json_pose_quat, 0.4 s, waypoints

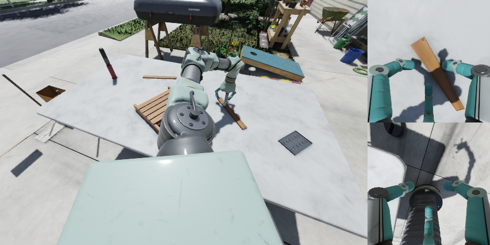R 649 -111 891, 0 0 -100, -59 -81 0, 66, tips 0 -41 143, 36 21 143, -35 21 143. L 356 698 794, 0 0 -100, 97 26 0, 61, tips 0 38 139, 33 -20 139, -33 -19 140. Base. Head 85 50. Camera 32 80 1345, 5 63 -77, 100 -9 0
{"right": {"position": [0.649, -0.111, 0.891], "rotation": [0.001, 0.952, -0.307, -0.002], "gripper": 0.066, "thumb": [0.000, -0.041, 0.143], "index": [0.036, 0.021, 0.143], "middle": [-0.035, 0.021, 0.143]}, "left": {"position": [0.356, 0.698, 0.794], "rotation": [0.001, 0.610, 0.792, -0.001], "gripper": 0.061, "thumb": [0.000, 0.038, 0.139], "index": [0.033, -0.020, 0.139], "middle": [-0.033, -0.019, 0.140]}, "base": [0.000, 0.000, 0.000], "head": [1.485, 0.881]}

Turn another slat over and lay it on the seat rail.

{"right": {"rotation": [0.001, 0.952, -0.307, -0.001], "index": [0.035, 0.021, 0.143]}, "left": {"position": [0.376, 0.621, 0.781], "rotation": [0.002, 0.610, 0.792, -0.001], "gripper": 0.060, "thumb": [0.000, 0.037, 0.140], "index": [0.033, -0.019, 0.140], "middle": [-0.032, -0.019, 0.139]}, "base": [0.000, 0.000, -0.001]}
